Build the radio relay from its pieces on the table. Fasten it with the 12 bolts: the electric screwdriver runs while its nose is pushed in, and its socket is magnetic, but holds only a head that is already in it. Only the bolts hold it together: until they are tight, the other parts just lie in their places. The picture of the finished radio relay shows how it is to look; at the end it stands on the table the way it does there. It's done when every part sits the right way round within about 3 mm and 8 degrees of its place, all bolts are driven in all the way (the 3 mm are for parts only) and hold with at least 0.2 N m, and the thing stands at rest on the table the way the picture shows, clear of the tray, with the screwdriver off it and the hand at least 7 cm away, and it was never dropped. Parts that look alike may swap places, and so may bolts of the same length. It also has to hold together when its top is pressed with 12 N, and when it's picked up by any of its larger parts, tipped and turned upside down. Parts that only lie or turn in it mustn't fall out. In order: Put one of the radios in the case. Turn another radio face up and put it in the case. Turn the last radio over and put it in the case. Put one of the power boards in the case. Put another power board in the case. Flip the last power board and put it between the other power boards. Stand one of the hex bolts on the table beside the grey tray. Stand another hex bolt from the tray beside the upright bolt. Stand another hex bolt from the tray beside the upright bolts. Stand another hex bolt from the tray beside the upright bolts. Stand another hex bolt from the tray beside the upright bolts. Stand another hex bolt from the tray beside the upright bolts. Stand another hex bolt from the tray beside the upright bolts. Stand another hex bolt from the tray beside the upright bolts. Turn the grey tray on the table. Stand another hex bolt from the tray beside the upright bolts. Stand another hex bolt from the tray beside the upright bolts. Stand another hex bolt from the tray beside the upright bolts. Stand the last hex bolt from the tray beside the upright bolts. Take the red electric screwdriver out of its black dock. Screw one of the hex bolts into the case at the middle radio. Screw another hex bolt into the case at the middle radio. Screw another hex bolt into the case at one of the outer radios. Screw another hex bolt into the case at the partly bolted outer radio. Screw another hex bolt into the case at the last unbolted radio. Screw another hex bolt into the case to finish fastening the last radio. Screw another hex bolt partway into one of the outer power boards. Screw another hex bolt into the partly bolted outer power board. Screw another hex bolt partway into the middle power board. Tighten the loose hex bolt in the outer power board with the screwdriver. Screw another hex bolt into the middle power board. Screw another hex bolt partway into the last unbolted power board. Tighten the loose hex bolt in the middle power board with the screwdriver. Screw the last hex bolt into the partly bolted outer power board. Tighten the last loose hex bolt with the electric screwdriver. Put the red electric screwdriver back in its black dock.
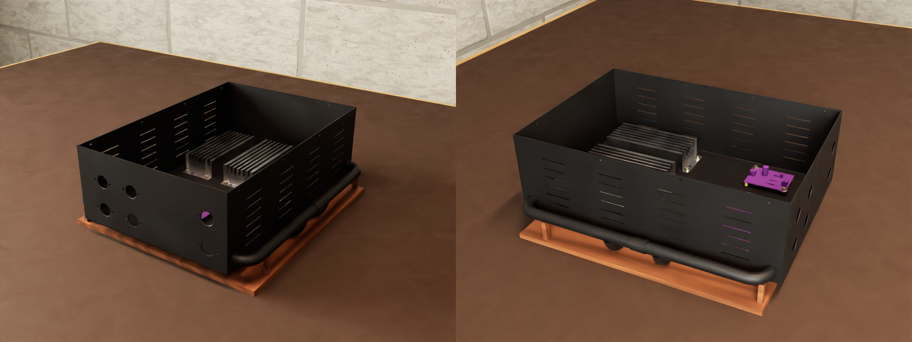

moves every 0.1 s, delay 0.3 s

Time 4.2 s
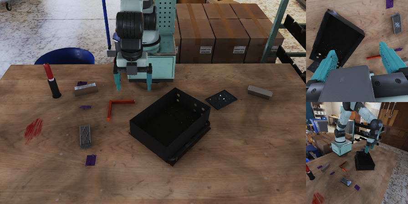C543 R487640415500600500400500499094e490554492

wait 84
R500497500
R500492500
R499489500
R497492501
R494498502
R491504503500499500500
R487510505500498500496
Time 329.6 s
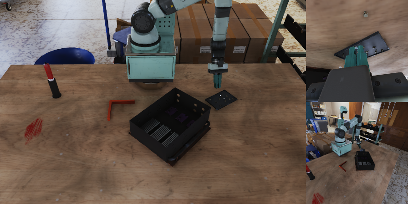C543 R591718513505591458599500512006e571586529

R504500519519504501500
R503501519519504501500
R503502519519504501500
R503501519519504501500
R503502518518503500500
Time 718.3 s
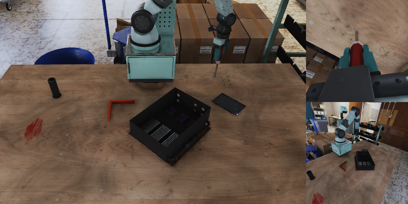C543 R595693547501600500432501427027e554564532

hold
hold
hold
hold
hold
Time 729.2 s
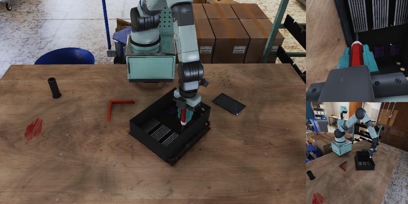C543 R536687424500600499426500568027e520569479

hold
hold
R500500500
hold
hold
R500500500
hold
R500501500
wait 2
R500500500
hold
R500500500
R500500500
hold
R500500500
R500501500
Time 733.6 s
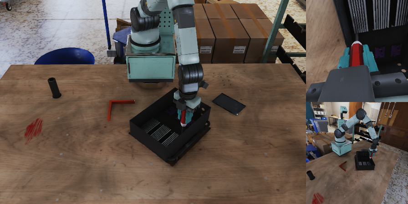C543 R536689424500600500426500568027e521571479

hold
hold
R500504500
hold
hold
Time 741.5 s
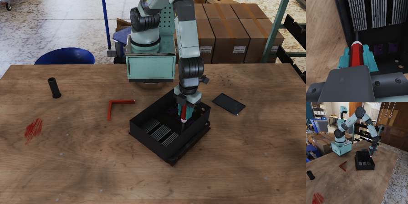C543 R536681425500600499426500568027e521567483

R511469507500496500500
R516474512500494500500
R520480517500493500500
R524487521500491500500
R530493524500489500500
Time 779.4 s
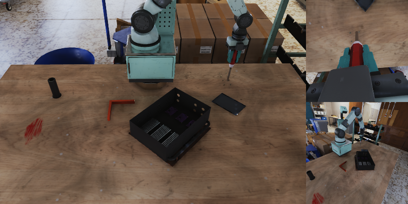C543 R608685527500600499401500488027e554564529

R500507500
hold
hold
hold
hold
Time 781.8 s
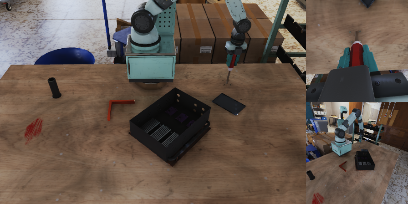C543 R608692529500600499401500487027e558568530

R494499500
R494499500
R496500500
hold
hold
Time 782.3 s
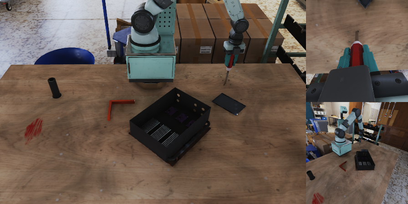C543 R606692529501600499401501487027e557567530

R500499500
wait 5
R500499499
hold
hold
hold
hold
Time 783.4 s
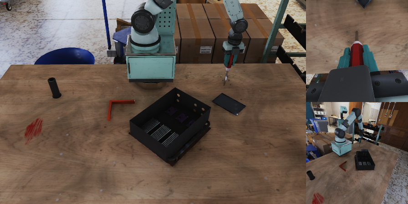C543 R605692529501600499401500487027e557567530

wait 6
R500500500
hold
hold
R500500500
hold
R500500500
R500500500
hold
R500500500
R500500500
R500501500
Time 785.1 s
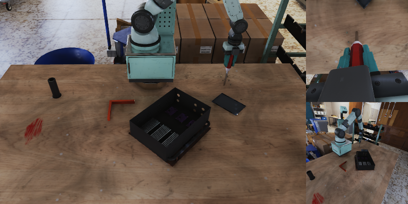C543 R605692528501600499401501487027e557567530

hold
hold
R500500500
hold
hold
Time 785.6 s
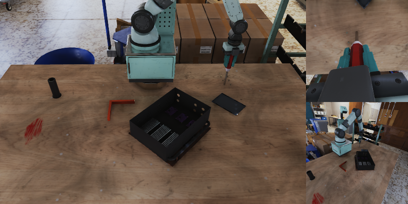C543 R605693528501600499401501487027e557567530

hold
hold
hold
Re501500509
hold
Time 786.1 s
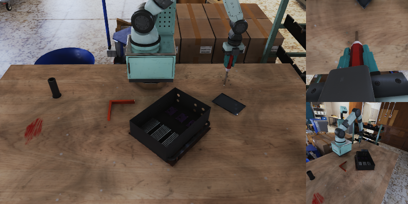C543 R605693528501600499401500487027e557567530

hold
hold
hold
hold
hold
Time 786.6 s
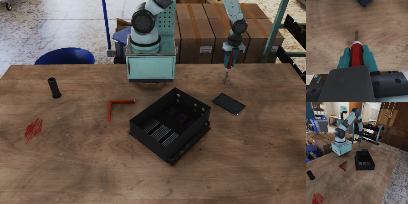C543 R605693528501600499401501487027e558567532

hold
hold
hold
hold
hold
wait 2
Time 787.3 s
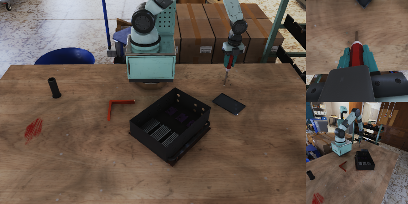C543 R605693528501600499401501487027e558567532

hold
hold
hold
hold
hold
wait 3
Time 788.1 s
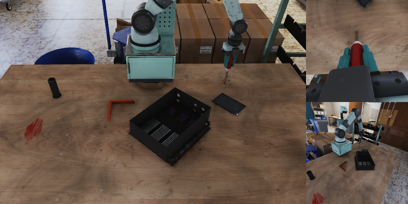C543 R605693528501600499401501487027e558567532

hold
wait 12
R500499500
R500493499
R499485497
R497481492500502500500
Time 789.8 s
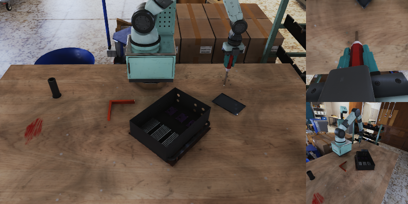C543 R605693528501600499401501487027e558567532

R494482487500503500500
R490481480500504500500
R488478474500505500500
R485474468500506500500
R482471464500508500500
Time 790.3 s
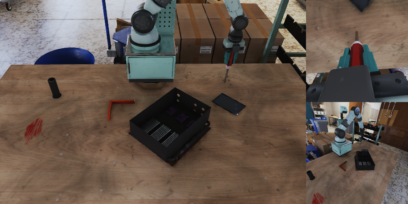C543 R603685525501600499401500489027e553563531

R481468460500508500500
R480467457500509500500
R480469457500508501500
R478471458500509501500
R475473459499509500500
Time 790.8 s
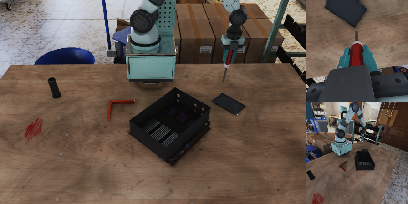C543 R595671507501600500400501502027e541555525

R470478461499510500500
R465484460500510500500
R461490460500511500500
R460496462500511500500
R457499462500511501500
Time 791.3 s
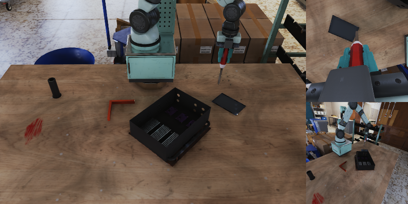C543 R581658486500600499402500519027e528549521

R458500464500511501500
R456499465500511500500
R453500468500511500500
R452502472500511500500
R449504475500512501500
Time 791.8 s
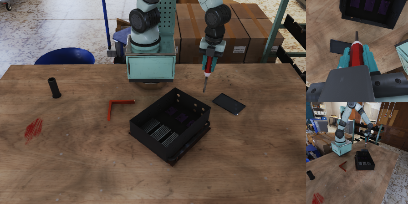C543 R560657466500600500407500537027e520547517

R449504480500512500500
R450505484500511500500
R454506486500510500500
R460509488500508501500
R464511489500508501500
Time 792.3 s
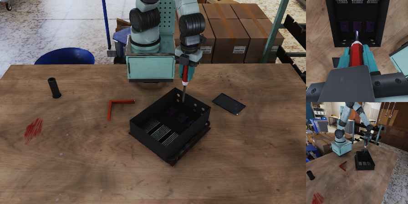C543 R535658454500600500417500555027e513547512

R470516492500506500500
R475520493500505500500
R483527496500503500500
R491531498499502501500
R496533499
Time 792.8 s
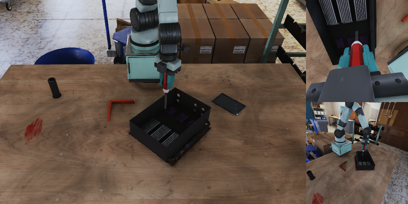C543 R516665448500600500425500566027e509548507

R499532499500500500500
R500528499
R500521500
R500512501
hold
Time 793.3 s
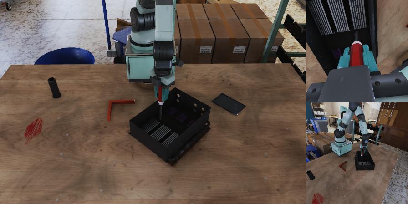C543 R512681447500600500426500568027e511554495

hold
hold
hold
hold
hold
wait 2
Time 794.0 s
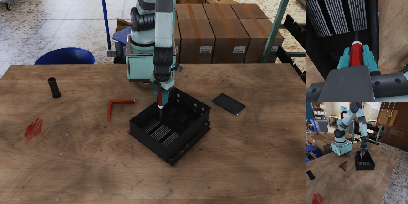C543 R512685448500600500426500568027e511557490

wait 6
R500500499
R499501498
R498502497
R499502497
R500502498
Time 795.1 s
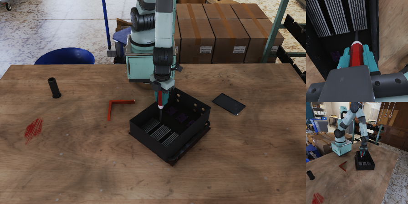C543 R512685447500600500426500568027e511557490

R500501499
hold
R500500500
hold
hold
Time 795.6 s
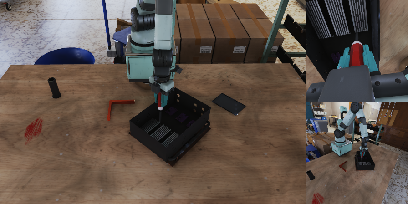C543 R512687446500600500426500568027e511558489

hold
hold
hold
hold
R499499499
R499499499501500500500
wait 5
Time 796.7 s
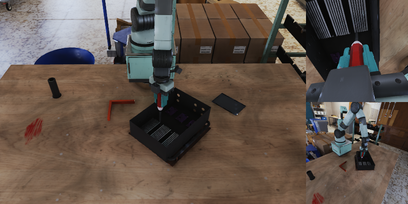C543 R512687446500600501426499568027e511558488

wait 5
R500500500
hold
R500500500
R500500500
R500501500
hold
hold
hold
R500500500
hold
hold
R500500500
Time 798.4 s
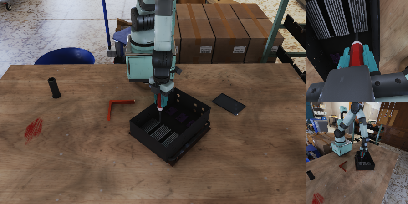C543 R512687446500600501426499568027e511559488

hold
R500500500
R500500500
hold
R500500500
R500500500
hold
R500500500
hold
R500500500
hold
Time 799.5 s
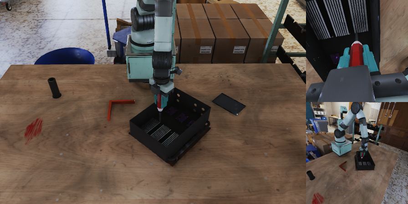C543 R512688446500600501426499568027e511559487

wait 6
R500501500
R500502500
R500503500
hold
R500503500
hold
R500503500
hold
R500503500
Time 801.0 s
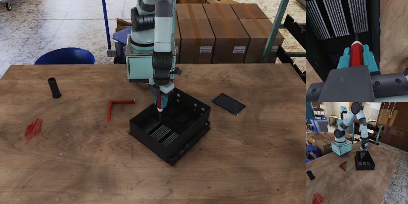C543 R512689446500600501426499568027e511560487

hold
R500503500
R500504500
hold
R500503500
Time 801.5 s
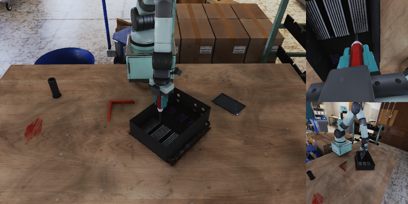C543 R512689446500600501426499568027e511560487

hold
hold
R500503500
hold
R500504500
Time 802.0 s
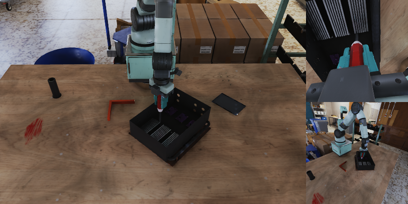C543 R512689446500600501426499568027e511560487

hold
R500503500
hold
R500503500
hold
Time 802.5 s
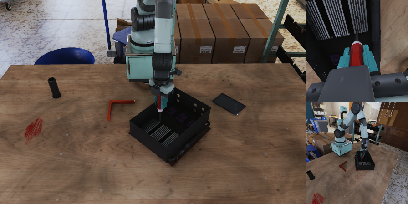C543 R512689446500600501426499568027e511560486

hold
hold
R500504500
hold
R500503500
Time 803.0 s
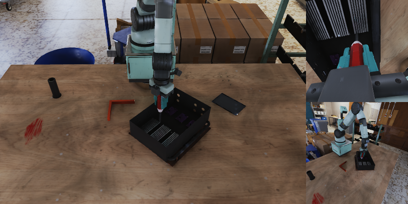C543 R512689446500600501426499568027e511560486

hold
R500503500
hold
hold
R500504500
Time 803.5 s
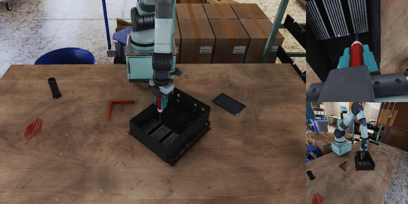C543 R512690446500600501426499568027e511560486

hold
hold
hold
hold
hold
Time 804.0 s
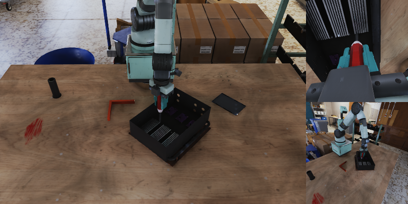C543 R512690446500600501426499567027e511560486

hold
R500502500
R500500500
R500498500
R500496500
R499495500
R499493499
R500494499
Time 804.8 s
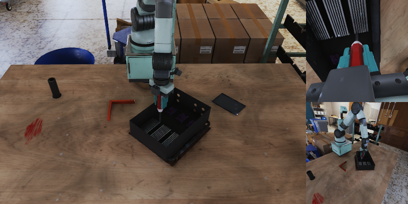C543 R512689446500600501426499568027e511560487

hold
R500498500
hold
hold
hold
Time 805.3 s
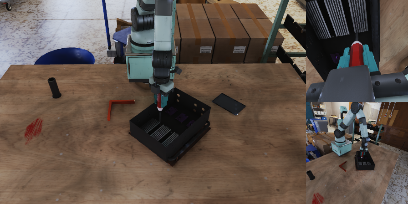C543 R512687446500600501426499568027e511559488

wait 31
R500498500
R500489500
R500477500
R500467500
R501462500
R504461501500499500500
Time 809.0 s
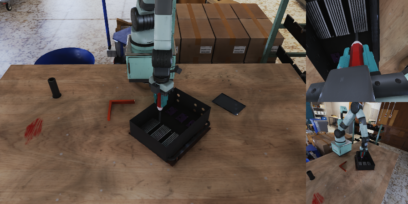C543 R511686446500600501426499568027e511558489

R507464502500498500500
R515470504500495500500
R522477506500493500500
R528483508500491500500
R532488510500489500500
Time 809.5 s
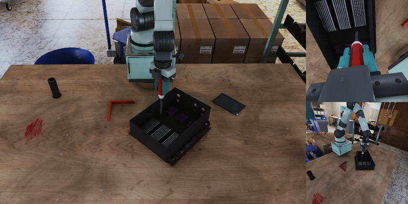C543 R512669446500600501426499567027e508550502

R540492513500487500500
R546494515500485500500
R551493517500483500500
R552492519500482500500
R551493521500482500500
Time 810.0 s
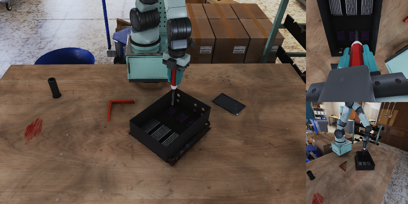C543 R528659451499600500415499553027e510547510

R550495524500482499500
R549497529500482499500
R546498533500483500500
R544499538500483500500
R542500540500483500500
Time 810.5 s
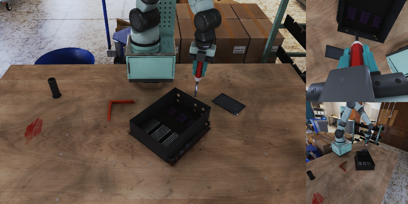C543 R554656461499600500403499524027e517547513

R542501541500483499500
R543502542501483500500
R540504544501483500500
R534508544500483500500
R530515545500484499500
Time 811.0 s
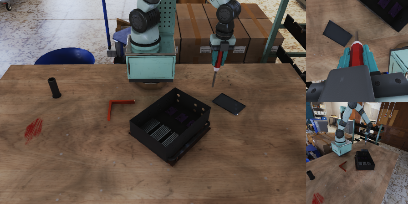C543 R576656480499600499400499494027e524548518

R526520546500484499500
R521524546500485500500
R518525546500486500500
R517525548500486500500
R517525548500486499500
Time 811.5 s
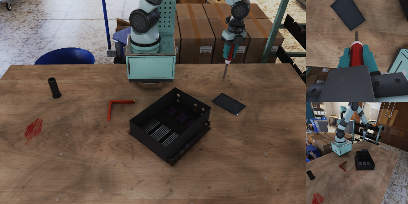C543 R594662502500600500406500465027e534552522

R517524546500487499500e525514517
R515523540500488500500
R512522533501490500500
R509521527501492500500
R507519519500494500500
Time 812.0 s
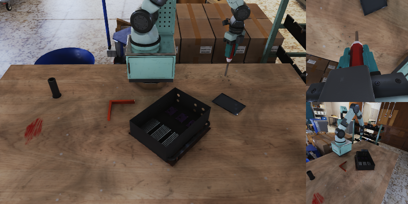C543 R603676526500600499418500443027e546558528

R505517512500496500500
R503516505
R501516502
R501511500
R500504500
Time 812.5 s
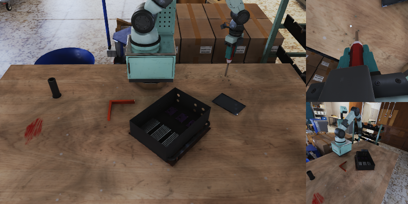C543 R607686539500600500426500433027e555565533

hold
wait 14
R499499499
R497500498
R495500497
R494500497
